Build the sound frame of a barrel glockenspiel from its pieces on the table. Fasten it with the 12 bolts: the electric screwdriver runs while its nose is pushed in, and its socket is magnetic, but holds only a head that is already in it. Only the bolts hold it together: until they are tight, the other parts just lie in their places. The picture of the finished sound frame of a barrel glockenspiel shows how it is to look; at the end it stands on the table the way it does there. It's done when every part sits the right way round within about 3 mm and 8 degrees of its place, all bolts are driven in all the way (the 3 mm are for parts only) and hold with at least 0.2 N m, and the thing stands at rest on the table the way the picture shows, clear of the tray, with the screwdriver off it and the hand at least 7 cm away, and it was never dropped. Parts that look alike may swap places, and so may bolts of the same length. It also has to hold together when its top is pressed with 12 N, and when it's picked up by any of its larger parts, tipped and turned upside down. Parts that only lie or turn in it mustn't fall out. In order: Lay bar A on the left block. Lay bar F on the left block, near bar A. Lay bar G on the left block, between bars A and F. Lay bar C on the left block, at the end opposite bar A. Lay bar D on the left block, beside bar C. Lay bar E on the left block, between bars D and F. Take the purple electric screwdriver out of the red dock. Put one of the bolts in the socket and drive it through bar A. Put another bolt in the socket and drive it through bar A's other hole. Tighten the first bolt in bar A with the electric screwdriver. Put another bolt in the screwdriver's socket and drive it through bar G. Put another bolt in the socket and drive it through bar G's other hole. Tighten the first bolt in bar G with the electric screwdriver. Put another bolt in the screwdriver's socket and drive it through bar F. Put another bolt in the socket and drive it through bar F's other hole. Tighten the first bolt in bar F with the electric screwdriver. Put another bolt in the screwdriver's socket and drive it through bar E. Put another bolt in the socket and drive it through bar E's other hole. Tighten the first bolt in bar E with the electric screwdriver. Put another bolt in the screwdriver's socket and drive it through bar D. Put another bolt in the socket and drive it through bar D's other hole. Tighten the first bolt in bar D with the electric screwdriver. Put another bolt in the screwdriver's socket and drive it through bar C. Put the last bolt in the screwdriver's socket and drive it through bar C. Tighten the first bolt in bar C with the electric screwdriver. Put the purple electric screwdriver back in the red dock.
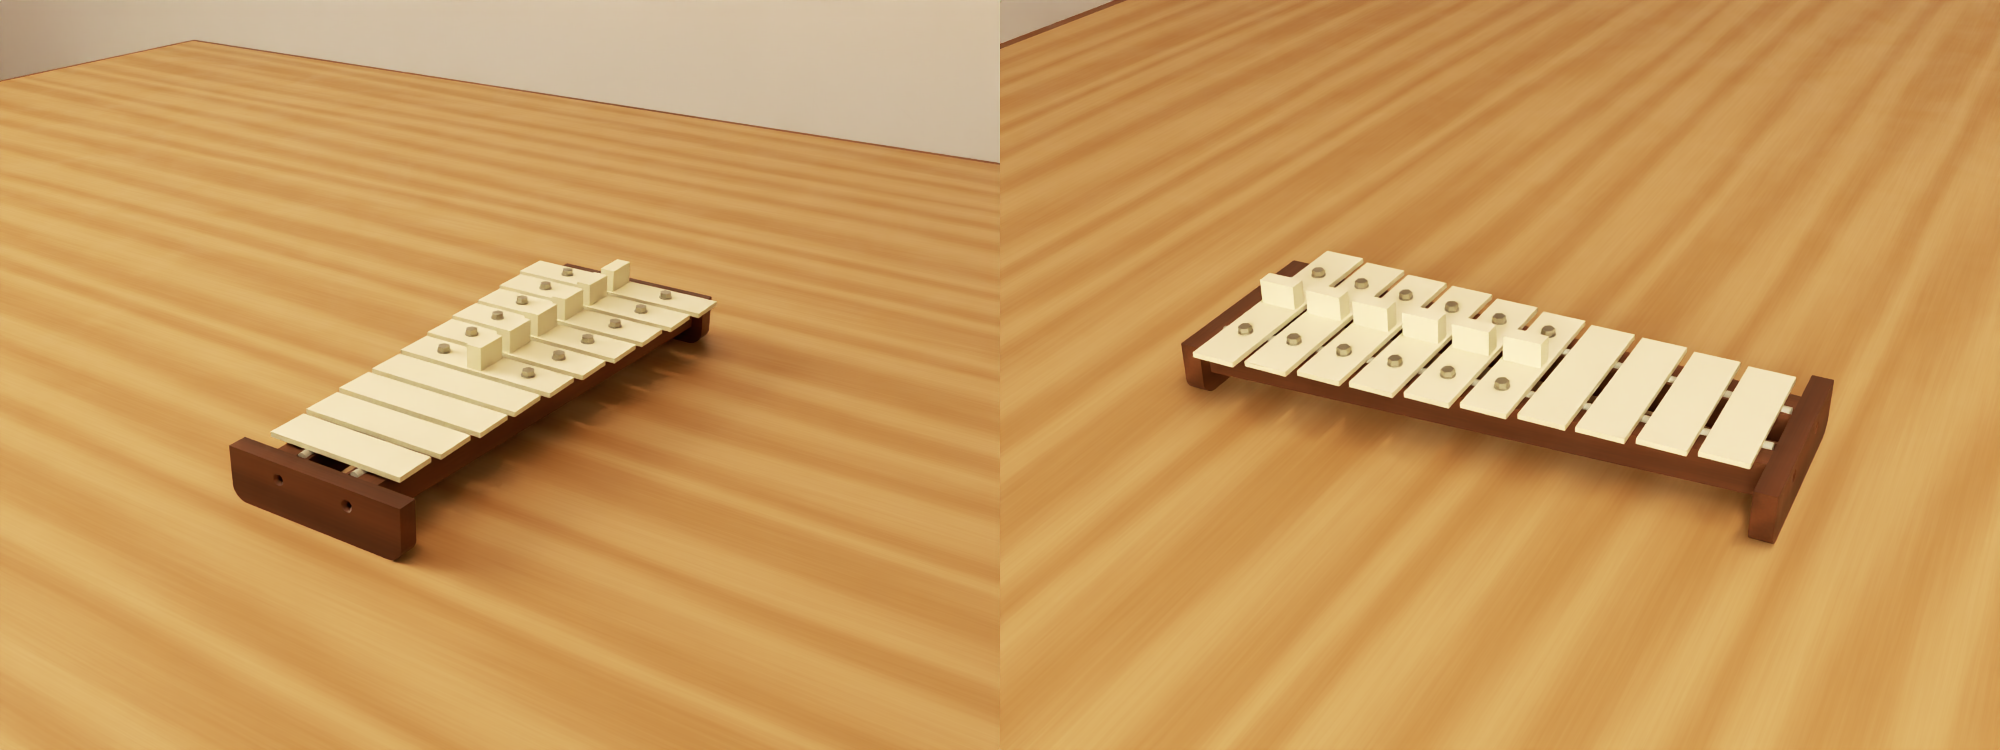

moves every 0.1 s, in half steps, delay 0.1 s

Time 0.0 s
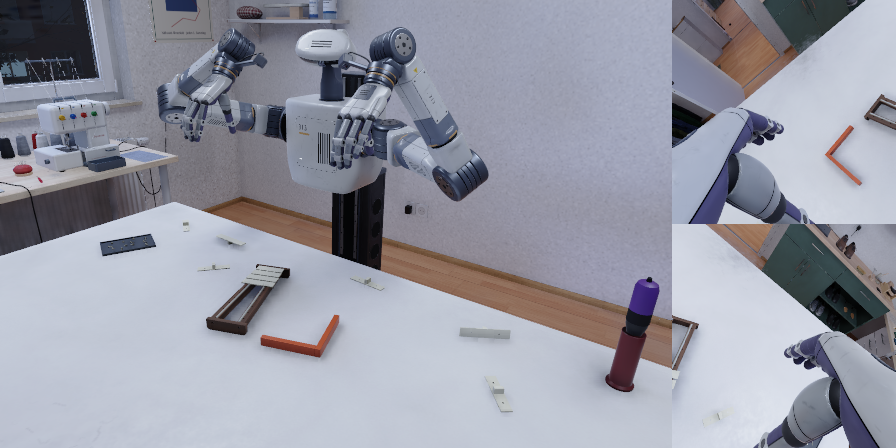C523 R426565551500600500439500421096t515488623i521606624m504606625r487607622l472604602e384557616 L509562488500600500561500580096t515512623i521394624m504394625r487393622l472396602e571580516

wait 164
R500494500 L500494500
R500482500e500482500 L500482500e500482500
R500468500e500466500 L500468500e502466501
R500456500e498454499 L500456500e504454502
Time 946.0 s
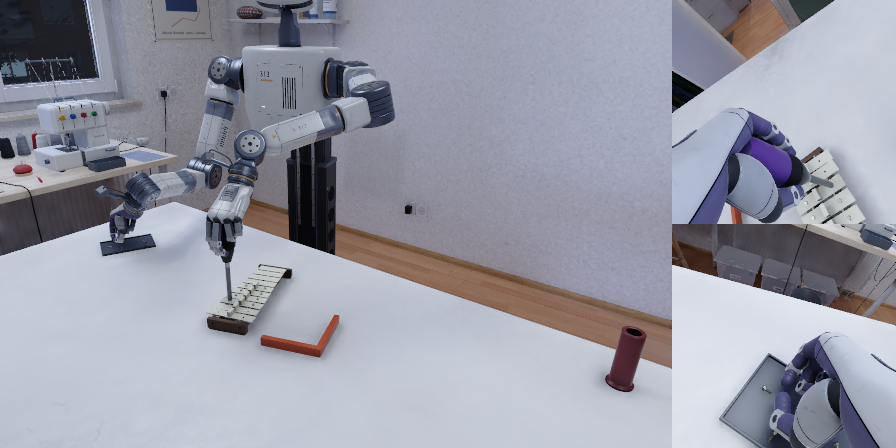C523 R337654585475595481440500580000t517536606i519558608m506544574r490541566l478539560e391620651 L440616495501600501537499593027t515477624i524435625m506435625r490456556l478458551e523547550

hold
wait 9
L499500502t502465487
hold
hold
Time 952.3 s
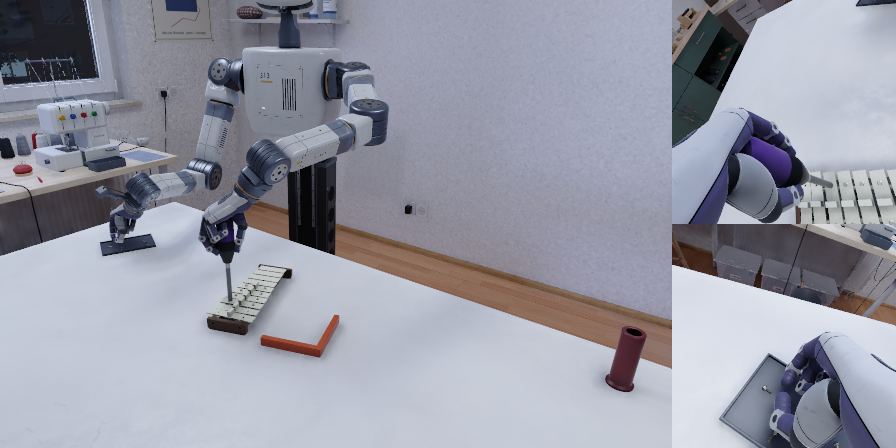C523 R337654585475595481440500580000t517536606i519558608m506544574r490541566l478539560e391621651 L440616495500600500600500505027t515477624i524435625m506435625r490456556l478458551e521558551

L500502500
L500506500e497496501
L501508498
L501510498
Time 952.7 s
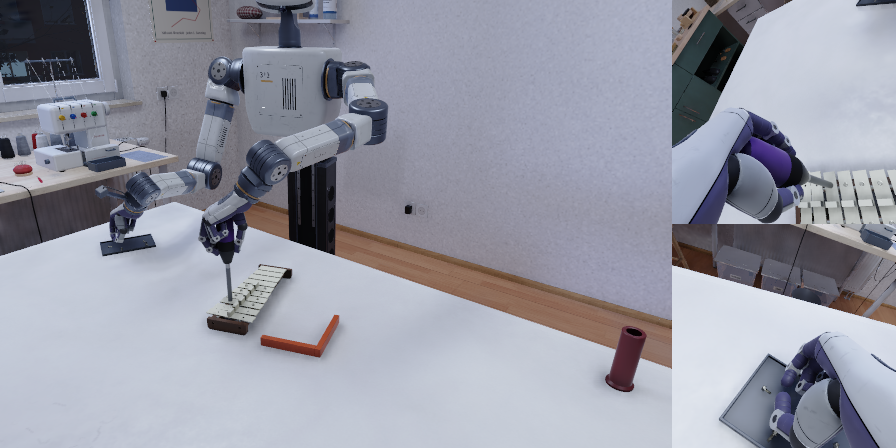C523 R337654585475595481440500580000t517536606i519558608m506544574r490541566l478539560e391620651 L440616495500600500600500505027t515477624i524435625m506435625r490456556l478458551e520557551

L500510500
Lt502465487
L502508501
hold
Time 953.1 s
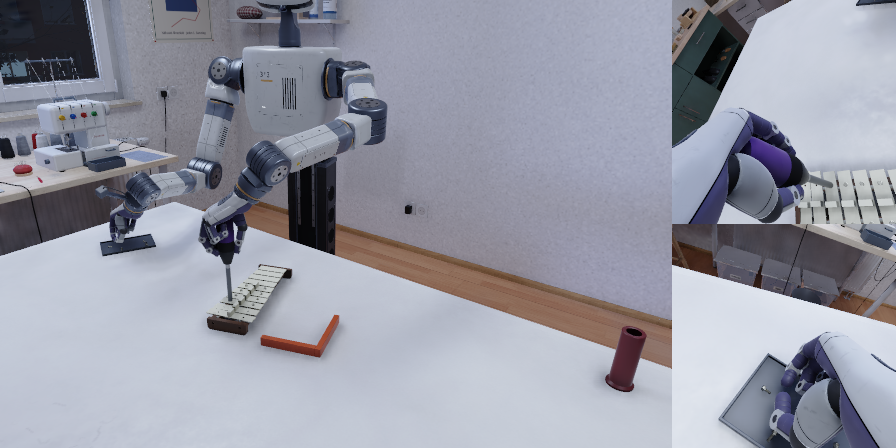C523 R337654585475595481440500580000t517536606i519558608m506544574r490541566l478539560e391620651 L440617495500600500600500506027t515477624i524435625m506436625r490456556l478458551e520557551

L500510500
hold
Li498516495
hold
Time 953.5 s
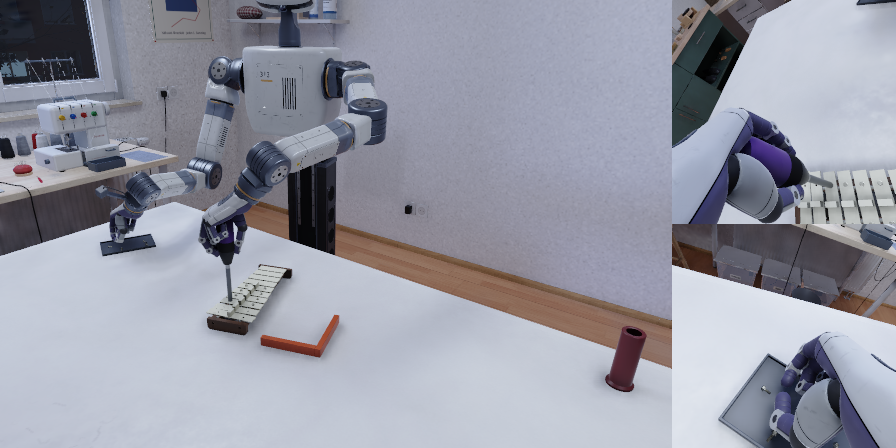C523 R337654585475595481440500580000t517536606i519558608m506544574r490541566l478539560e391620651 L440617495500600500600500506027t515477624i524435625m506436625r490456556l478458551e520557551

hold
Lt501465487
hold
L501510503t496465486
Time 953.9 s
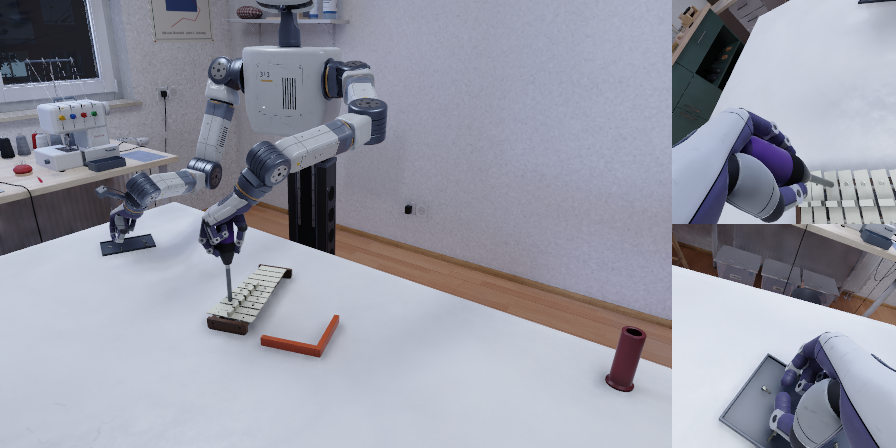C523 R337654585475595481440500580000t517536606i519558608m506544574r490541566l478539560e391620651 L440617495500600499600500506027t516477624i524435625m506436625r490456556l478458551e520557551

hold
Lm500513494
hold
hold
